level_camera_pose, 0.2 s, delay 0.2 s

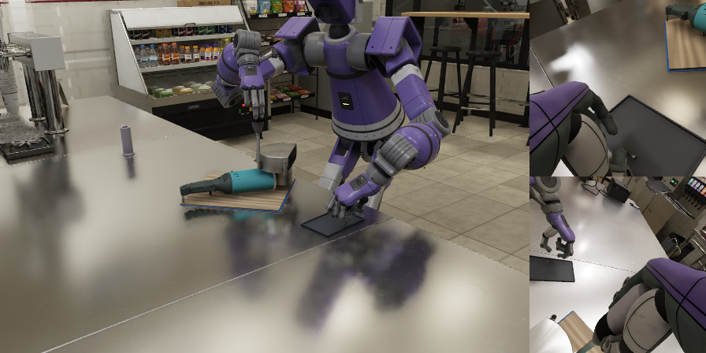R -27 314 1385, 3 100 -4, 7 -4 -100, 29, tips 15 22 124, 23 66 125, 6 67 125, -10 43 55. L 194 538 1156, -6 95 31, 96 -4 28, 11, tips 17 -29 106, 18 -65 108, 7 -44 74, -10 -40 66. Base. Camera 572, -1 34 94, 100 2 0
R493579596503600496507496400029t500500500i500500500m500500500r500500500 L549635539494595531596496528011t500500500i500500500m500500500r500500500 B500500500

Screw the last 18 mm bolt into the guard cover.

R493580596503600497507497400014t504531490i499485495m500484494 Li500500499m500500499r500500499
